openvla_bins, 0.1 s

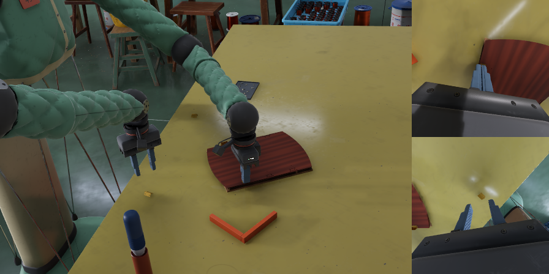R -176 90 1355, 9 84 54, -87 33 -36, 38. L 119 122 1396, 9 84 53, -27 -50 83, 0. Camera 1655, -9 -84 -54

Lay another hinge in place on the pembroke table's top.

128 129 129 129 134 132 87 128 128 128 128 128 128 32
